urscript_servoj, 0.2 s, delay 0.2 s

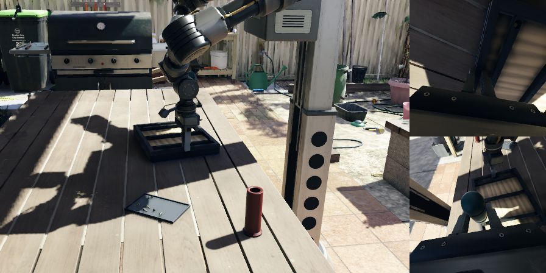R joints 78 44 -122 118 -17 7 -132, 350 -104 195, -19 75 -63, 97 24 0, 36. L joints 66 23 -112 102 -63 -28 2, 383 166 44, 0 0 -100, 25 -97 0, 13. Torso joints 859. Base. Camera 453 1439 543, -10 -93 -34, -99 10 2
servoj([1.3673, 0.7747, -2.1343, 2.0654, -0.2922, 0.1295, -2.3025]) # right
rq_move(172) # right
servoj([1.1553, 0.4012, -1.9577, 1.7884, -1.0969, -0.4828, 0.0290]) # left
rq_move(224) # left
set_torso([0.859])
set_base([0.000, 0.000, 0.0000])

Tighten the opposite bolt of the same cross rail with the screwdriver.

servoj([1.3718, 0.7832, -2.1289, 2.0841, -0.2929, 0.1127, -2.2884]) # right
rq_move(254) # right
servoj([1.1590, 0.3990, -1.9578, 1.7948, -1.1046, -0.4856, 0.0392]) # left
rq_move(255) # left
set_base([0.000, 0.000, 0.0001])
